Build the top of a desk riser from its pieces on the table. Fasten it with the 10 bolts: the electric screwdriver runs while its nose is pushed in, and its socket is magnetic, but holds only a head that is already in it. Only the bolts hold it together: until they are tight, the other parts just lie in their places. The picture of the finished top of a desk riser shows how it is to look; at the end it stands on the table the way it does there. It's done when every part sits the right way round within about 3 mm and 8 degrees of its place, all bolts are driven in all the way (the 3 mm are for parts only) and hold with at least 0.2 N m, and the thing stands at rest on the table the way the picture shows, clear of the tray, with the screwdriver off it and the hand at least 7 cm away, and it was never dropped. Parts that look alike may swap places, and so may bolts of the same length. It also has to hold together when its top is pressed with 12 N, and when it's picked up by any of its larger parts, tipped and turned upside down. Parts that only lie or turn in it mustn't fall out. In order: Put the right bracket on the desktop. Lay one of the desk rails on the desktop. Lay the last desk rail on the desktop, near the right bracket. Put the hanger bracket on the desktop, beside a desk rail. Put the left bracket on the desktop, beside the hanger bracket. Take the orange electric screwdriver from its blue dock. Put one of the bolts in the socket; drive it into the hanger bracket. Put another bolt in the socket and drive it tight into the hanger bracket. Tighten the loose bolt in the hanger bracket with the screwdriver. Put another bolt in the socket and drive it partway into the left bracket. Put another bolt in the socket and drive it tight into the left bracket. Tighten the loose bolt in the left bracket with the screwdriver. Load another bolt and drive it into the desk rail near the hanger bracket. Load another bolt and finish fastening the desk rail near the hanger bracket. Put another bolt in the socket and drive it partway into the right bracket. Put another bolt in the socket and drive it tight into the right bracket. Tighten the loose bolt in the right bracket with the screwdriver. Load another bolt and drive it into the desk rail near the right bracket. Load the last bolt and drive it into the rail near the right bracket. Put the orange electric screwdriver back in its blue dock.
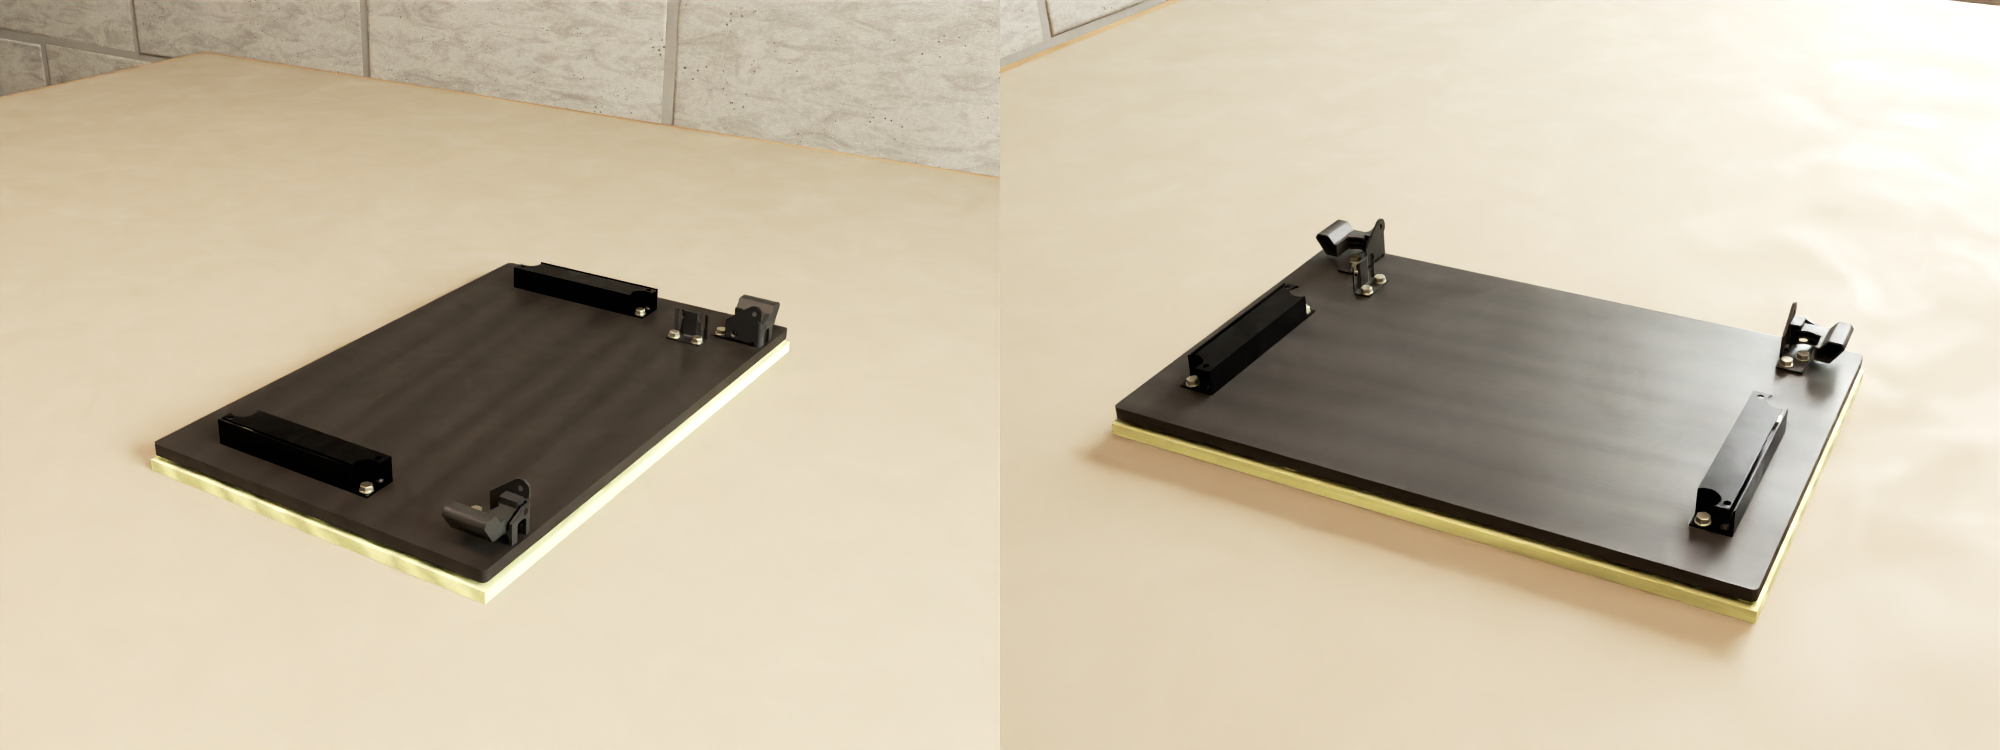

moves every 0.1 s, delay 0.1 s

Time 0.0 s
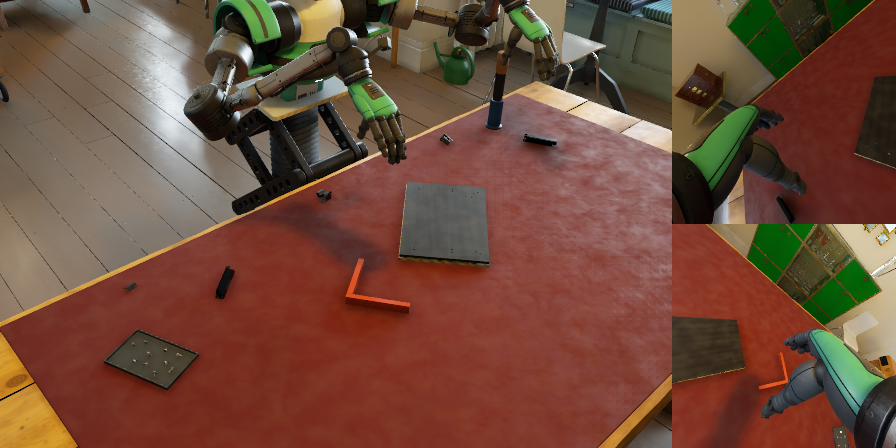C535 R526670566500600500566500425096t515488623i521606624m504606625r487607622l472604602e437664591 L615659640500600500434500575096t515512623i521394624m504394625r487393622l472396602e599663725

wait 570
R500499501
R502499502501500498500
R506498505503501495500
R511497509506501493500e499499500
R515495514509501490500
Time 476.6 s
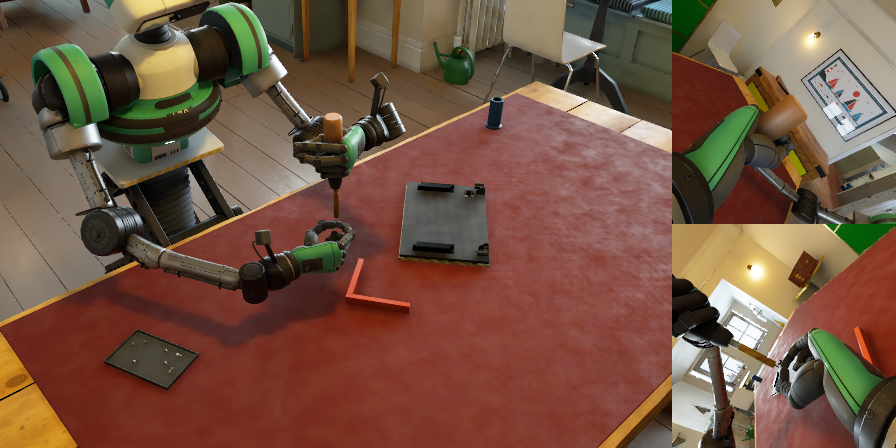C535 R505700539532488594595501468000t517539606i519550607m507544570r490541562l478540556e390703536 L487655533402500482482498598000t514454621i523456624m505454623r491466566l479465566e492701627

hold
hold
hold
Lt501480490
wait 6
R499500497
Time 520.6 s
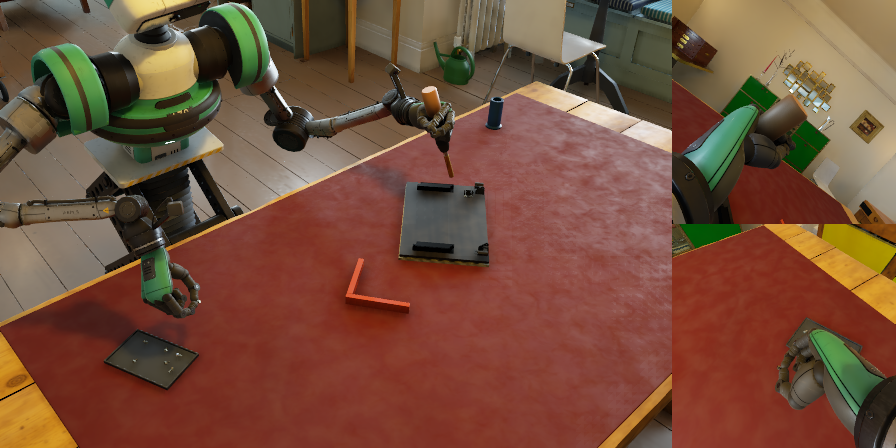C535 R439721501561578517489529405000t517538606i519551608m507543570r490541562l479540556e327676519 L553666576480502402407531519000t514453621i523456623m505454623r491466566l479465566e476713667

R532488509504488485500 L468476467503513504500
R533489510504487485500 L469477466503513504500
R532489509504487486500 L469476466503513504500
R532489509504488486500e514509497 L469475466503513504500
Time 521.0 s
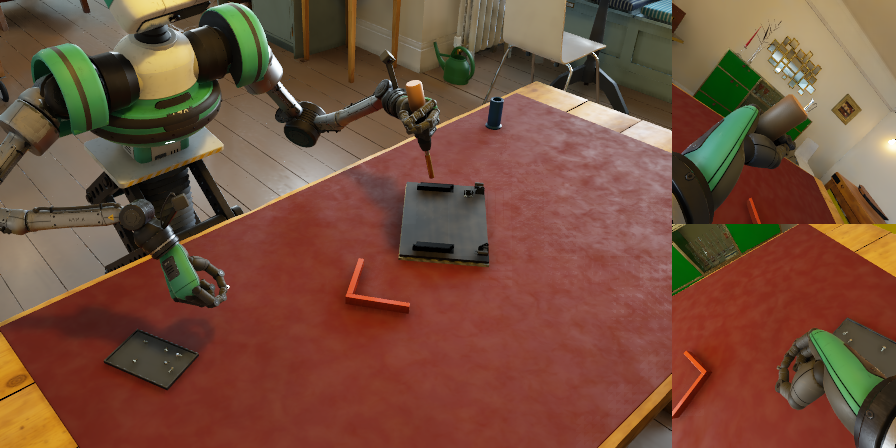C535 R453715505571563532513534407000t517538606i519551607m507543570r490541562l479540556e330680519 L539657562462503408410524537000t514453621i523456623m505454623r491466566l479465566e484709665

R533490509503488485500 L469475466503513504500
R534490509504488485500 L469475466503513504500
R533490509504488486500 L469475466503513504500
R533490509504488486500 L469474466503513504500
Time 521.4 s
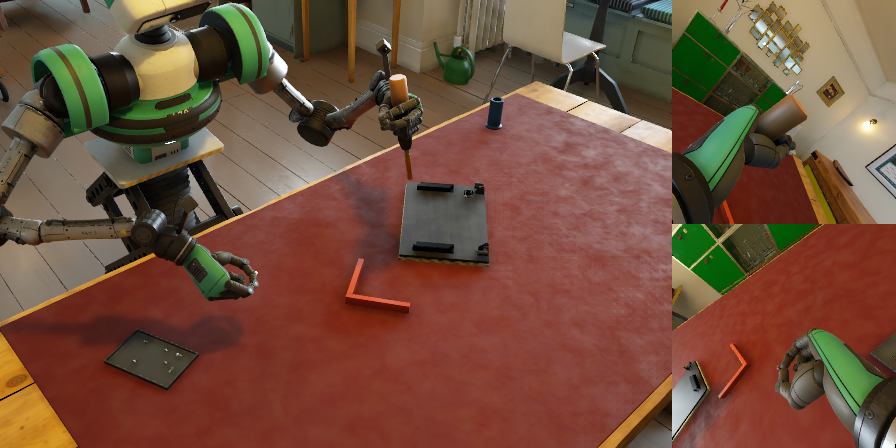C535 R467711510575545549536534413000t517539606i519551607m507543570r490541562l479540556e337685518 L525647548445503417418516555000t514453621i523456623m505454623r491466566l479464566e494703656

R534492509504488485500 L469474466502513504500
R534492509504488485500 L469474465502513504500
R534491509504488486500 L469475465503513504500
R535491509503488486500 L469475465503513504500
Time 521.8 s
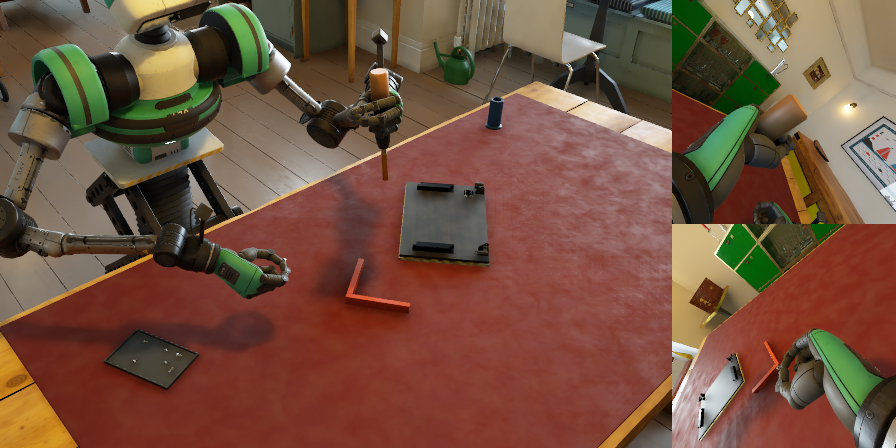C535 R481706514572527564557529423000t517539606i519551607m507543570r490541562l479540556e348689517 L512637534430501429429509570000t514453621i523456623m505454623r491466566l479464566e500697642

R535492510503488486500 L469475466502513504500
R535492511504488486500 L470476467502512503500
R534491511504489486500 L473478471502510503500
R531492510503490487500 L479483479501508502500
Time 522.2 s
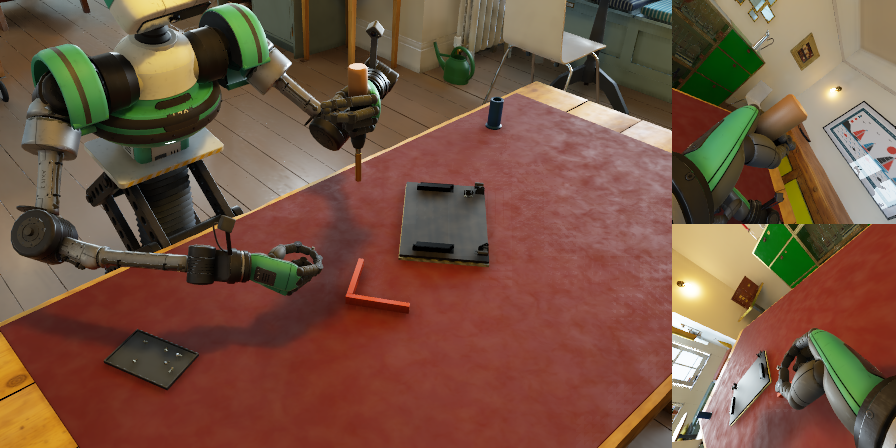C535 R495702519563510577575520436000t517539606i519551607m507543570r490541562l479540556e365697522 L499628520418498443443503582000t514453621i523456623m505454623r491466566l479464566e502689625

R526493509503491489500 L486489487501505501500
R519494507502494492500 L494494494
R512496505501496495500
hold
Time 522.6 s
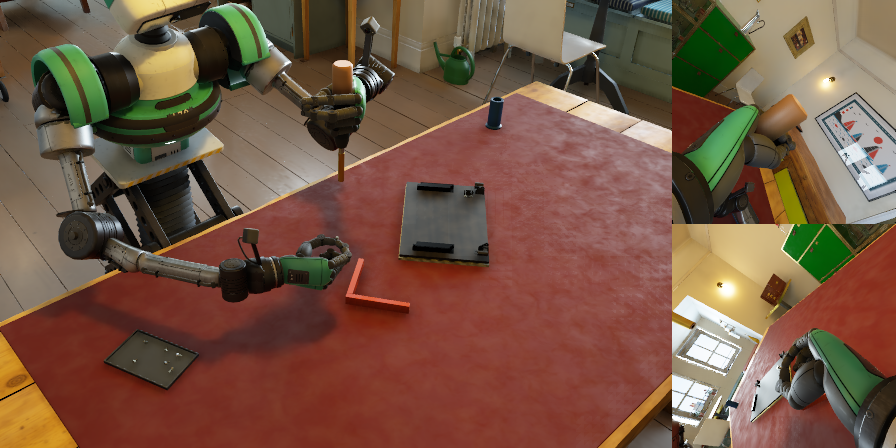C535 R506699522553496585585510448000t517539606i519551607m507543570r490541562l479540556e383701529 L492623514413497450450500587000t514453621i523456623m505454623r491466566l479464566e501684618

R501499500500500499500 L499498501
hold
hold
L500499501500500499500
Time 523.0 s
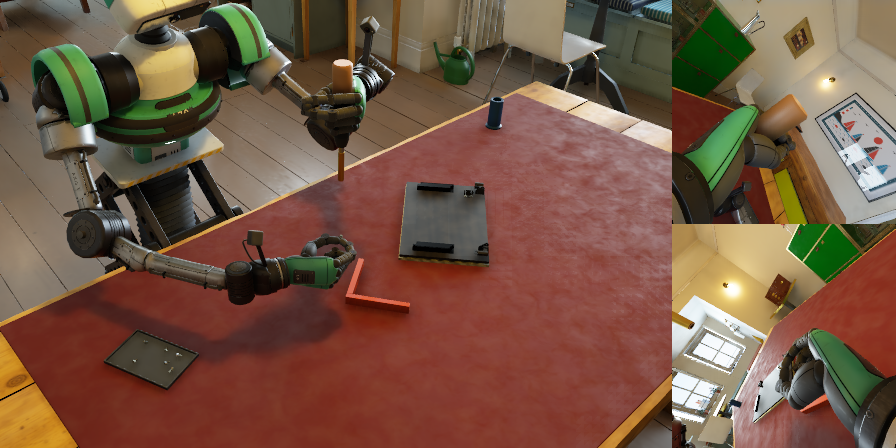C535 R507698523552495585585508449000t517539606i519551607m507543570r490541562l479540556e385701530 L492623514414497450450500586000t514453621i523456623m505454623r491466566l479464566e501684618

hold
hold
L499498500
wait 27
L499501501500501499500
L499508502500504499500
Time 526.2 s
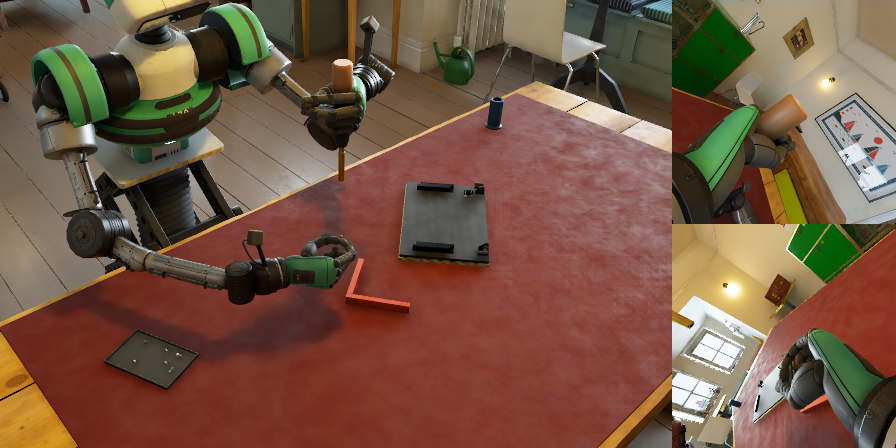C535 R507698523552495585585508449000t517539606i519551607m507543570r490541562l479540556e385701530 L492623514414497450450500586000t514453621i523456623m505454623r491466566l479464566e501684617

L500516504500507500500
L500525506500511501500
L501533507499514501500
L500537507499516501500
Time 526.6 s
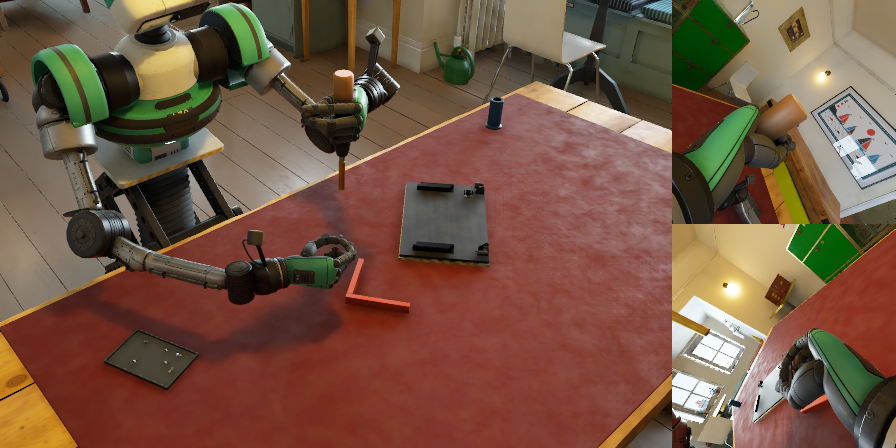C535 R507698523552495585585508449000t517539606i519551607m507543570r490541562l479540556e385701530 L492629515409496458458500591000t514453621i523456623m505454623r491466566l479464566e500687618

L500537507499516500500
L499533506500512500500
L499527504500507500500
L499520502500503499500
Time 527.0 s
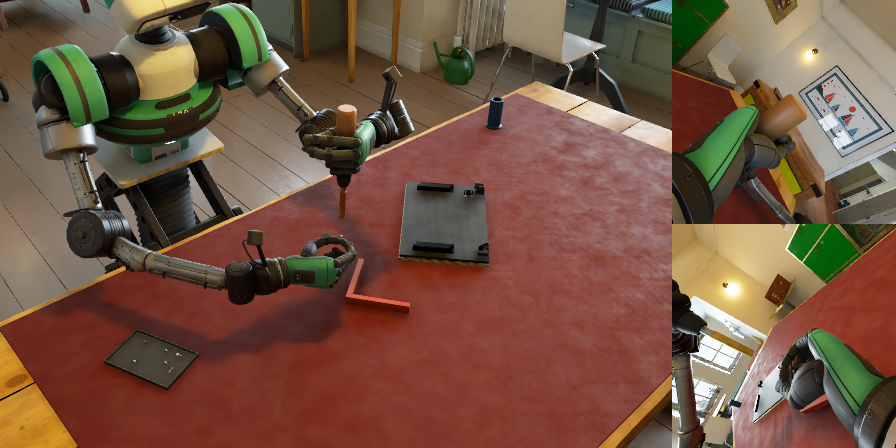C535 R507698523552495585585508449000t517539606i519551607m507543570r490541562l479540556e385701530 L492645519403493477477501597000t514453621i523456623m505454623r491466566l479464566e496691617

L499514501
L499507500
hold
Rt501501500
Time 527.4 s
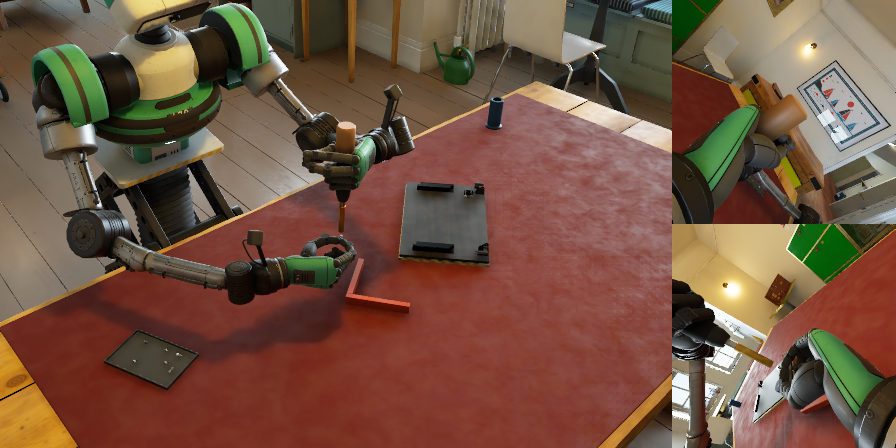C535 R507698523552495585585508449000t517539606i519551607m507543570r490541562l479540556e385701530 L492652519402493480480501598000t514453621i523456623m505454623r491466566l479464566e494693618

hold
R500499501
hold
hold
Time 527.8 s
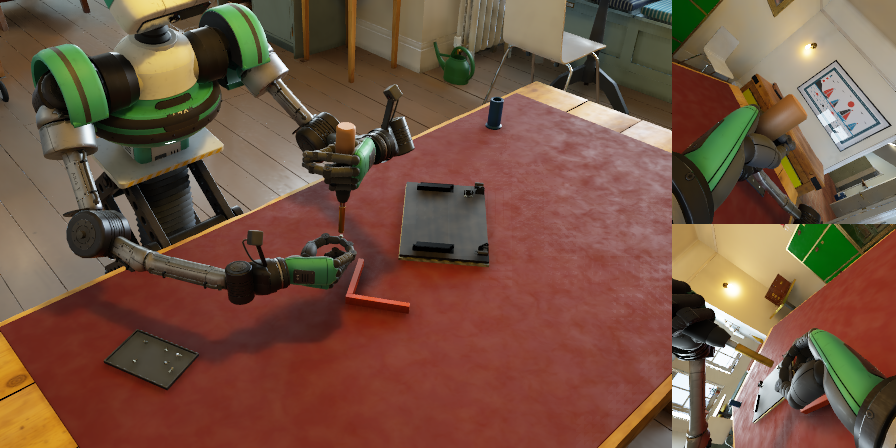C535 R507698523552495585585508449000t518539606i519551607m507543570r490541562l479540556e385701530 L492652519402494480480501598000t514453621i523456623m505454623r491466566l479464566e494693618

hold
hold
R499499500
Rt500501499
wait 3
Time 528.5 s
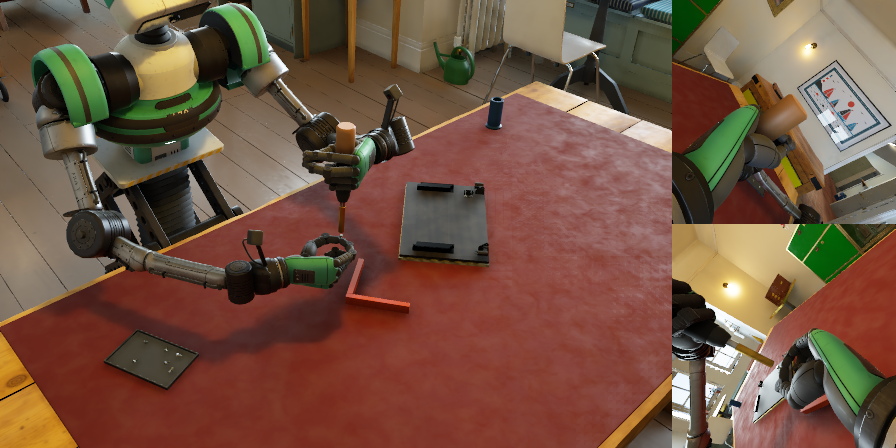C535 R507698523552495585585508449000t518539606i519551607m507543570r490541562l479540556e385701530 L492652519402494480480501598000t514453621i523456623m505454623r491466566l479464566e494693618

hold
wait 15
Rt499501500
hold
hold
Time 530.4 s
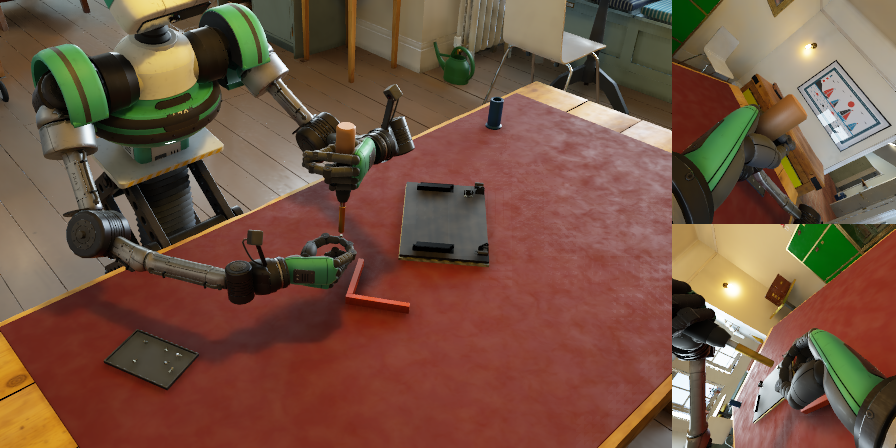C535 R507698523552495585585508449000t518539606i519551607m507543570r490541562l479540556e385701530 L492652519402494480480501598000t514453621i523456623m505454623r491466566l479464566e494693618

R500498501500499500500t500501499
R500495501
R500494500500499500500i500499500
R499496500
